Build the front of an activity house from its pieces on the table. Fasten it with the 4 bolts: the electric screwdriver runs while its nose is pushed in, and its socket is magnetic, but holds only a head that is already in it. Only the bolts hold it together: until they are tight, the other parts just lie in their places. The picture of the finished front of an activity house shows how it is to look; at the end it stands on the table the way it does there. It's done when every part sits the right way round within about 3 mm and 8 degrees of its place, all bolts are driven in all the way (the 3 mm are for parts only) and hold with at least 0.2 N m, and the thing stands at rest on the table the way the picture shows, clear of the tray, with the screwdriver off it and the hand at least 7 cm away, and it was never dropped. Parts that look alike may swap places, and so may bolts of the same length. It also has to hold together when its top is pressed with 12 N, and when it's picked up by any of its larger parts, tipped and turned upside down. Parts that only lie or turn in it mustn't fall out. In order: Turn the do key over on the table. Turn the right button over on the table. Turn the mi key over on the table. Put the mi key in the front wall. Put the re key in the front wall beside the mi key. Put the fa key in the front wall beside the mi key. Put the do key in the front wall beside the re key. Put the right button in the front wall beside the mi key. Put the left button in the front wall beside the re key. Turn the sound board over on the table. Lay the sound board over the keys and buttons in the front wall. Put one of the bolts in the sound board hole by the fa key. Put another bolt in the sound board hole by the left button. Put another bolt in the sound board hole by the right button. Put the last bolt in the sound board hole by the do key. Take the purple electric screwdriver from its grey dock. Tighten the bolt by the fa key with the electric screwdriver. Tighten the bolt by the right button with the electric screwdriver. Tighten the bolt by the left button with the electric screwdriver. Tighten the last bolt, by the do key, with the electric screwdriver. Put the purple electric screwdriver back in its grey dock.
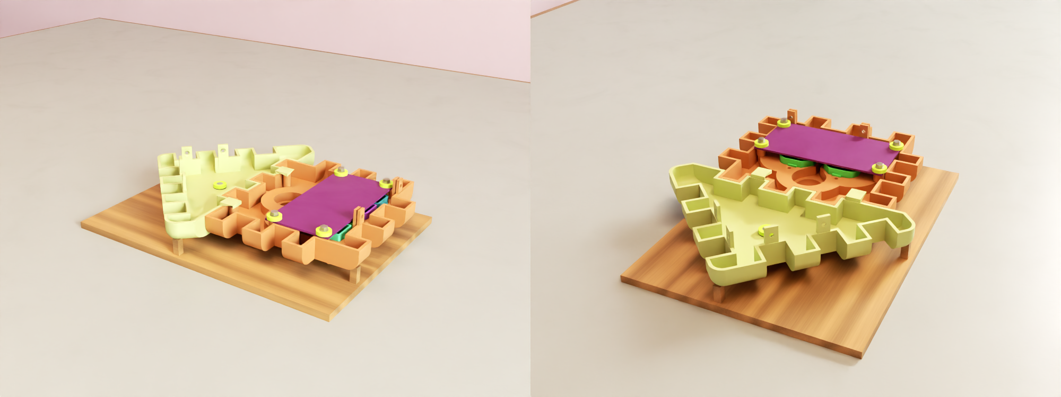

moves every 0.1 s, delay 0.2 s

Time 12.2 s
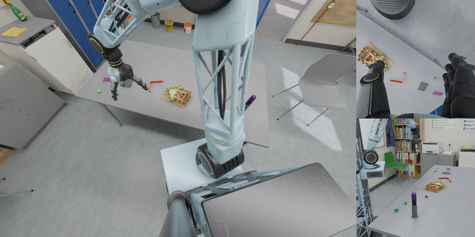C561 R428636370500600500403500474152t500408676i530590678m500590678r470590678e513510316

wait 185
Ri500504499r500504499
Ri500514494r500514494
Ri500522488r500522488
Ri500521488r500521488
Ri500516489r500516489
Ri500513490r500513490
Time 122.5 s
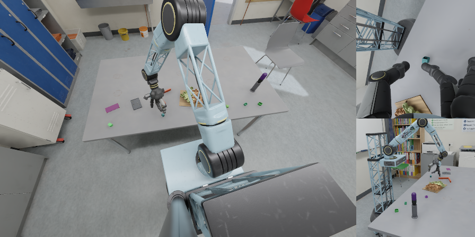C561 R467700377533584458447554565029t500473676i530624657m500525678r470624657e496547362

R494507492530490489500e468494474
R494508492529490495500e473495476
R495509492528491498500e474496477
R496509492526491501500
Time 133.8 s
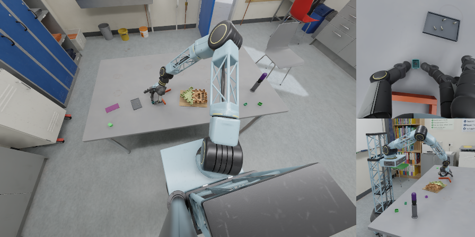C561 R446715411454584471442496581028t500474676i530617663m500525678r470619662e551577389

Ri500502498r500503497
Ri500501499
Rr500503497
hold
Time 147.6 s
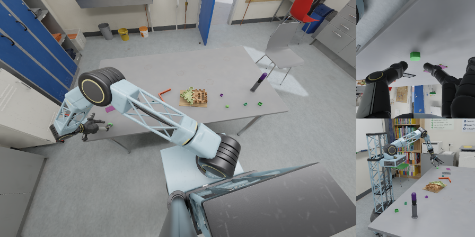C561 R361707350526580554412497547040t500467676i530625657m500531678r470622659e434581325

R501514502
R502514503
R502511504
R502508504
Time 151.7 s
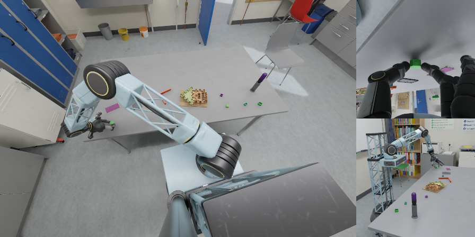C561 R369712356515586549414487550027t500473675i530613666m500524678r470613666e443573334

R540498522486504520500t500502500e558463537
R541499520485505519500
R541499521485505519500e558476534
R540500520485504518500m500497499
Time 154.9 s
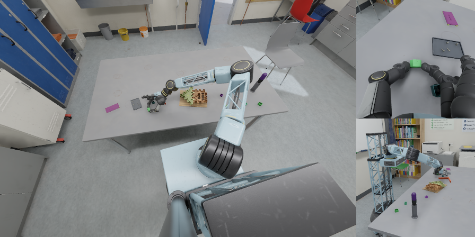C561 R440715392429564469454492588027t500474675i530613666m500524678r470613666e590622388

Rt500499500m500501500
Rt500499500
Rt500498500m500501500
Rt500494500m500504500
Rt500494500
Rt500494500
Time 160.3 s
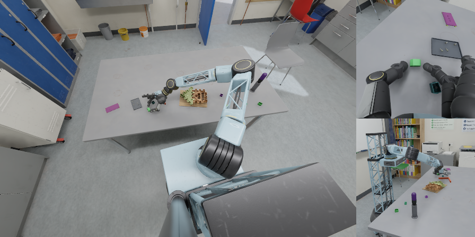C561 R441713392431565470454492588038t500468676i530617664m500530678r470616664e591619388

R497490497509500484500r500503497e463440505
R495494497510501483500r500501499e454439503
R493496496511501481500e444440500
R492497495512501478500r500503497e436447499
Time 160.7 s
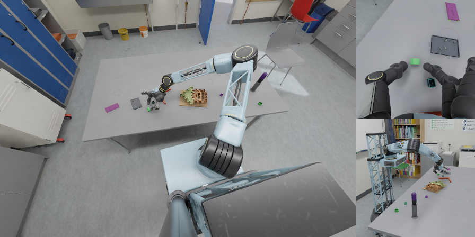C561 R442707392445581478452491588040t500467675i530624657m500530678r470621660e578594389

R490497494514500475500r500504496e431459499
R489498494515500472500e428477500
R488499494516501471500e428495502
R489500494516501472500e430509505
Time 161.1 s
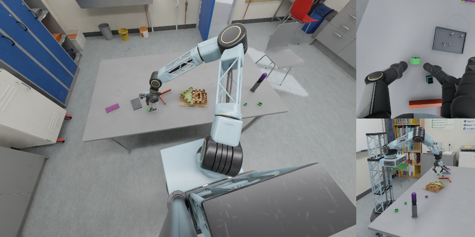C561 R439707391475597495450492586040t500467675i530624657m500530678r470621661e550577389

R490500495515501473500e433519505
R491501494513501475500e436524503
R491502494512500477500e435517495
R492502495511500478500
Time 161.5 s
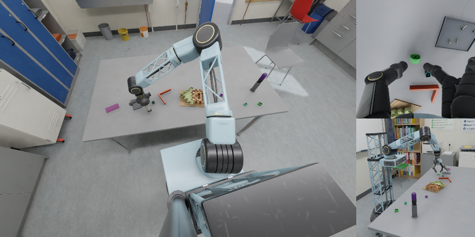C561 R435706389514598516449493586040t500467675i530624657m500530678r470621660e523584391

R493502495510500479500e434507484
R494502496509500483500
R497503497506500488500
R499502498503500493500
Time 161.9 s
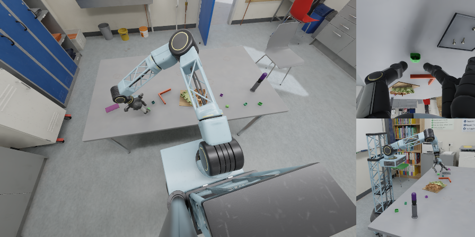C561 R433706388541586530448495585040t500467675i530624657m500530678r470621660e498586386

hold
hold
hold
hold
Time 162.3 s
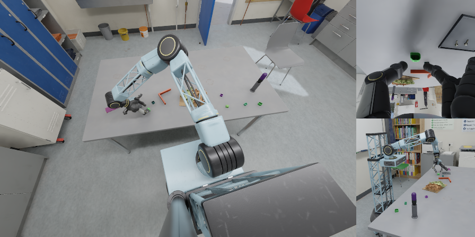C561 R432707387549581533448496585040t500467675i530624657m500530678r470621660e493587384

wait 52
R500502500
R499507500
R499512501e498511503
R501514502
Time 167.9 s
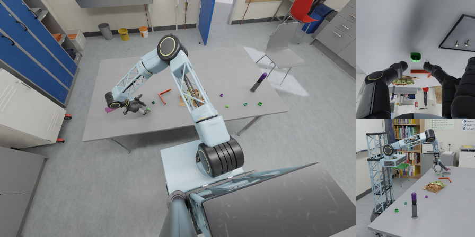C561 R432708387549581533448496585040t500467675i530624657m500530678r470621660e492588384

R504514503500499500500
R503510503
R502506503
R501503502
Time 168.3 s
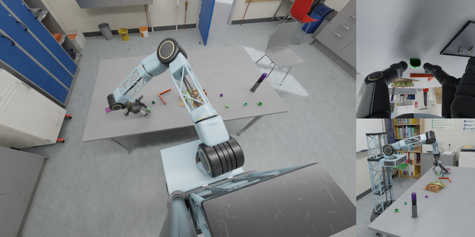C561 R433714388549581534447496585040t500467675i530624657m500530678r470621660e492592385

hold
Rr500504496
Rt500503500m500496500
Rt500507500m500493500
Rt500510500m500490500r500504496
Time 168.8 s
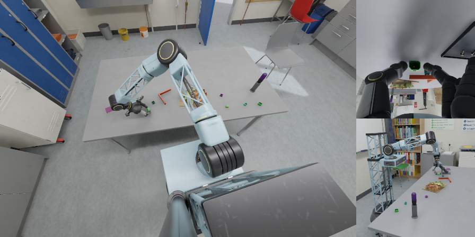C561 R433715389548581534447496585039t500467675i530624657m500530678r470621661e492593385

Rt500501500i500499501m500497499r500503497
Rt500501500i500497503m500497499r500501499
Ri500496504r500500499
Rt500503500i500496504m500496500r500499500
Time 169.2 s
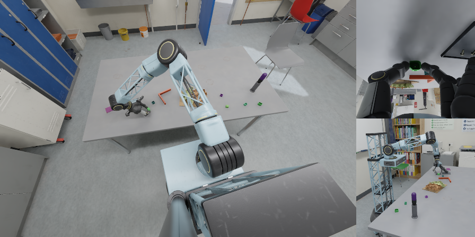C561 R433715389548581534447496585029t500472676i530624658m500524678r470619662e492593385

Ri500496503
hold
Rt500503499i500498501m500497499r500504497
Ri500496503
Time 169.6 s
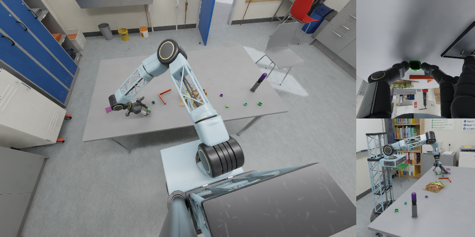C561 R433715389548581534447496585028t500472676i530618663m500523678r470613666e492593385

Ri500495503
Ri500496503
hold
hold
Rm500496499
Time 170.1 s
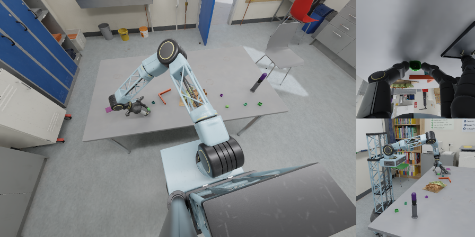C561 R433715389548581534447496585028t500473676i530614666m500524678r470617663e492593385

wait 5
R501497500
R501494501
R501490503497500502500
R502487506494499503500e521493506
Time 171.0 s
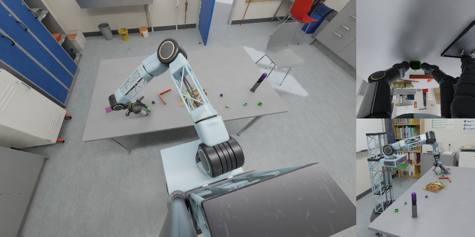C561 R433714389548581534447496585028t500473676i530613666m500524678r470617663e493592385

R503487513489497506500
R503490519485495510500
R504494525481494513500e558506518
R504497529479493515500
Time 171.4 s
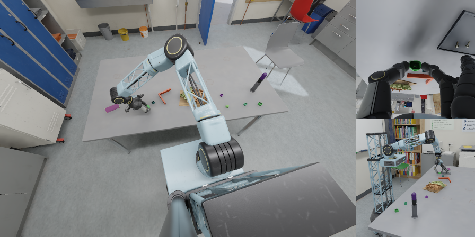C561 R434708394539589523443504582028t500473676i530613666m500524678r470617663e506589389

R504500532478493517500e563525517
R504501532479493518500
R505503532480492519500e557540512
R505504531481492520500
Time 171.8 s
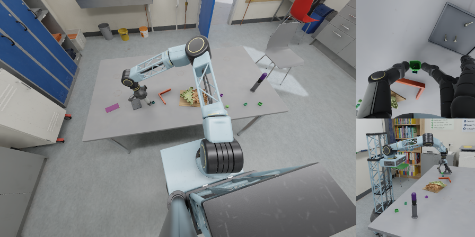C561 R435708406516599496432514572028t500473676i530613666m500524678r470617663e531598396

R506505531482492521500
R506505532482493522500e537555502
R505506531483493522500
R504507529485494520500
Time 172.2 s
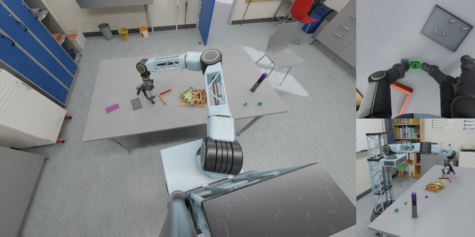C561 R436708419488594470420509560028t500473676i530613666m500524678r470617663e549618399

R503507523488495517500
R502510517491497513500e502537497
R501510511495498508500
R500508504
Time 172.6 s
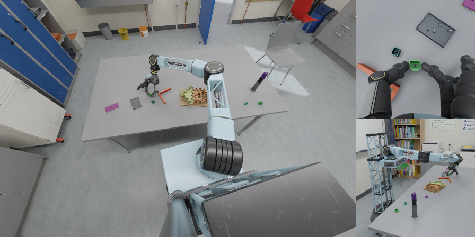C561 R437711428469581451415498552028t500473676i530613666m500524678r470617663e554636398

R500506500500500501500
R501503499m500497499
Rt500501500m500499500
Rt500499500m500501500
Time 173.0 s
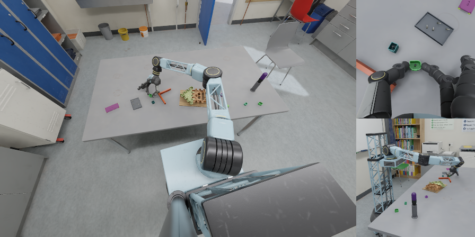C561 R437714429466580450414496552028t500473676i530613666m500524678r470617663e553640397

hold
Rt500499500m500501500
Rt500498500m500501500
Rt500497500m500503500
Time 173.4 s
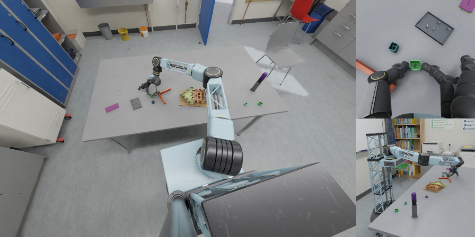C561 R437714429466580450414496552030t500472676i530613666m500525678r470617663e554640397

Rt500495500i500503498m500505500r500502498
Rt500497500i500507495r500505496
Rt500498500i500509493r500506495
Ri500508494r500505496
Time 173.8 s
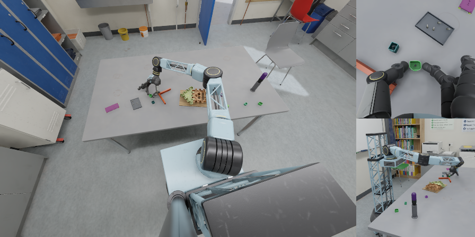C561 R437714429466580450414496552038t500468676i530616664m500529678r470617664e554640397

Rr500505495
Ri500503497
hold
Ri500503497
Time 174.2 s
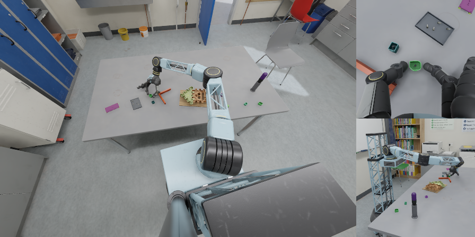C561 R437714429466580450414496552039t500468676i530622659m500530678r470623659e554640397

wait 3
Ri500504496
hold
hold
Ri500503497
hold
Ri500503497
hold
hold
Ri500503497
hold
hold
Ri500503497
hold
hold
Ri500503497
hold
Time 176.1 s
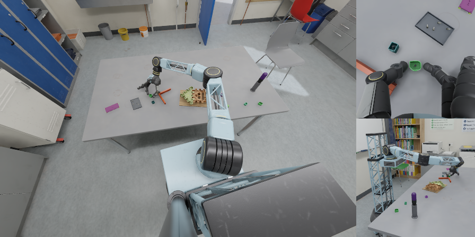C561 R437714429466580450414496552039t500468676i530618663m500530678r470624657e554640397

Ri500503497
Ri500503497
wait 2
Ri500506495
Ri500506495
hold
Ri500505496
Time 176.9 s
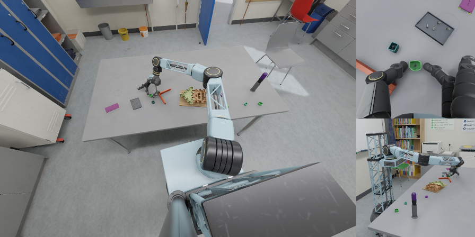C561 R437714429466580450414496552039t500468676i530617663m500530678r470624657e554640397

Ri500505496
Ri500505496
Ri500504496
hold
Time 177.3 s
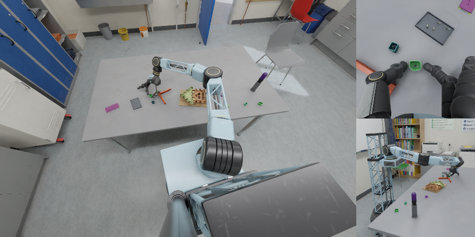C561 R437714429466580450414496552039t500468676i530622659m500530678r470624657e554640397

Ri500503497
Ri500503497
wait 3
Ri500503497
hold
hold
Ri500503497
hold
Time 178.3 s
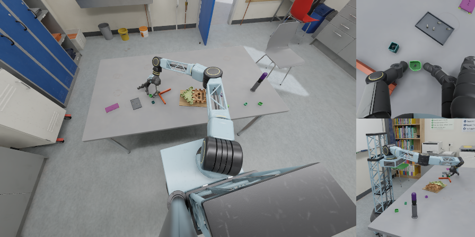C561 R437714429466580450414496552039t500468676i530619662m500530678r470624657e554640397

Ri500503497
Ri500506494
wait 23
R500498500
R501496501
R503492503
R505488505
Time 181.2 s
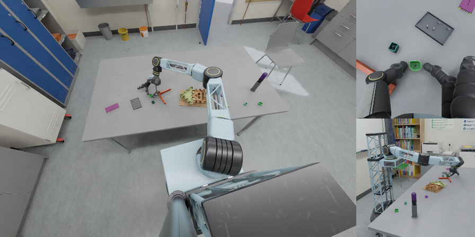C561 R437713429466580450414496552039t500468676i530619662m500530678r470624657e554639397

R505489504
R502494502e499482501
Re495474502
Re494473502
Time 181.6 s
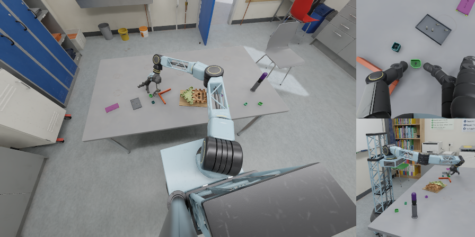C561 R439710431466580450415496552039t500468676i530619662m500530678r470624657e554635398

Re495476502
Re494476501
Re493476501
Re491475500
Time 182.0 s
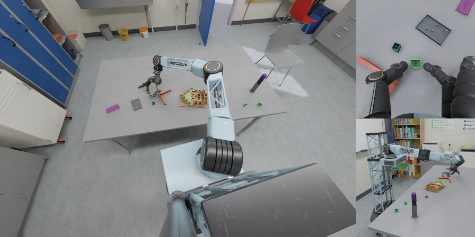C561 R439711431466580450414496552039t500468676i530619662m500530678r470624657e552625399

Re490478500
Re490478499
Re489479498
Re488479497
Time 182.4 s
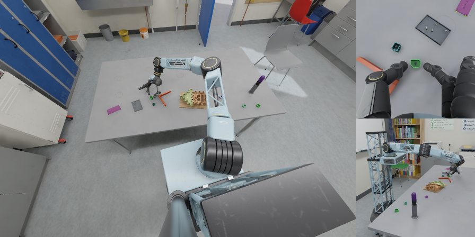C561 R439719431466579450414496552039t500468676i530619662m500530678r470624657e548624399

Re484474496
Re478464495
Re471457493
Re464450492
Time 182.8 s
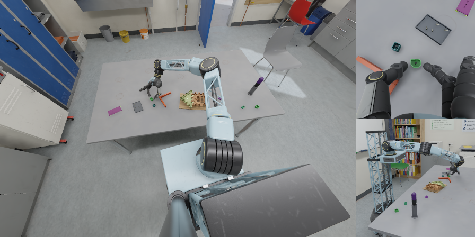C561 R439721431466580450414496552039t500468676i530619662m500530678r470624657e547625399

Re458443490
Re451436489
R502499501500501500500t500502500m500498500e446429487
R510494504500502499500t500505500m500495500e451422486
R522488514502505499500t500507498i500505496m500490497r500498502e472438484
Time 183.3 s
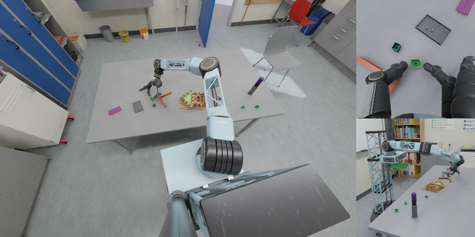C561 R439722431466579449414496552039t500468676i530619662m500530678r470624657e544620399

R538486520502508499500t500516495i500502499m500476491r500495504e503460484
R546481520503508499500t500524491i500497502m500465484r500493506e523473485
R546490513502508498500t500518494i500492506m500476490r500492506e530485488
R544496510501508498500t500491503i500505495m500517507r500504497
